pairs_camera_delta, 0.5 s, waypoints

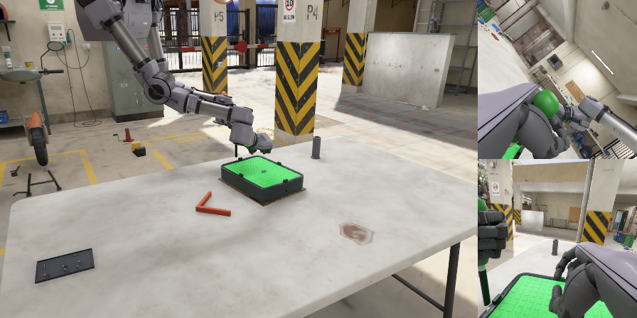R 76 -35 1421, -6 53 84, 85 -42 33, 1, tips 15 35 108, 22 58 110, 5 44 74, -11 40 66, -27 38 59. L -27 -144 1425, -29 33 -90, -96 -8 28, 0, tips 15 -23 124, 19 -29 115, 5 -43 77, -11 -39 75, -27 -36 73. Base. Camera 641, -1 -93 -37

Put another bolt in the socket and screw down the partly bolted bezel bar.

R: position x=-154 y=+88 z=-80 rotation rx=-15.5 ry=-0.2 rz=-2.5 grip=+1 thumb thumb_x=+0 thumb_y=+0 thumb_z=+1 index index_x=+0 index_y=+0 index_z=+0 middle middle_x=+0 middle_y=+0 middle_z=+0 ring ring_x=+0 ring_y=+0 ring_z=+1 little little_x=+0 little_y=+0 little_z=+0 | L: position x=-28 y=-83 z=-27 rotation rx=-14.1 ry=+17.5 rz=-8.9 thumb thumb_x=+4 thumb_y=-16 thumb_z=-4 index index_x=-1 index_y=+17 index_z=-15 middle middle_x=+0 middle_y=+0 middle_z=-3 ring ring_x=+0 ring_y=-1 ring_z=-9 little little_x=+0 little_y=-1 little_z=-14 | base forward=+0 left=+0 turn_left=+0.0
